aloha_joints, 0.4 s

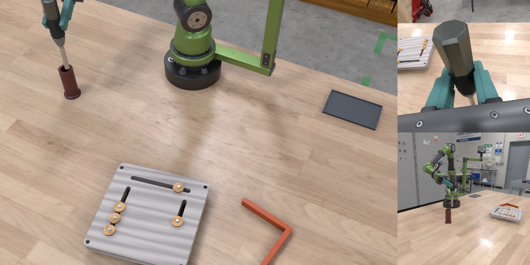R joints 46 3 -33 124 38 96 24, 253 -242 266, 86 27 -44, 30 -95 2, 31. Camera 917 466 957, -57 -28 -77, -44 90 1
[0.799, 0.051, -0.569, 2.168, 0.666, 1.670, 0.418, 0.33]

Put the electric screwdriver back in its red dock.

[0.868, 0.225, -0.595, 2.203, 0.743, 1.709, 0.220, 0.00]
